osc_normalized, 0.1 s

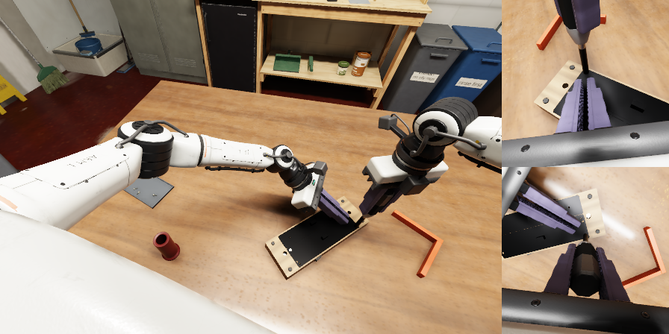R 502 -137 140, 1 0 -100, 51 -86 1, 30. L 508 -95 44, 0 -79 -61, -100 0 0, 7. Base. Head 23 50. Camera 140 30 612, 59 25 -77, 39 -92 0

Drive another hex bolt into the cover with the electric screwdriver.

[0.000, -0.001, 0.026, 0.000, 0.000, 0.000, 0.69, 0.000, 0.000, 0.000, 0.000, 0.000, 0.000, 0.86, 0.000, 0.000, 0.000, 0.000, 0.000]
